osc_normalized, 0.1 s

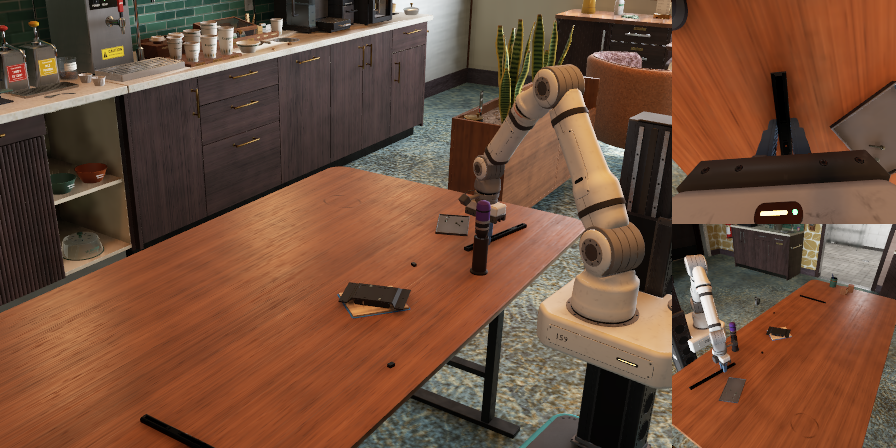R -132 -446 14, 0 0 -100, -13 -99 0, 18. Base. Camera 1685 611 930, -69 -62 -39, -67 74 0

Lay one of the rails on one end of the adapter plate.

[0.000, 0.000, 0.044, 0.000, 0.000, 0.000, 1.00, 0.000, 0.000, 0.000]
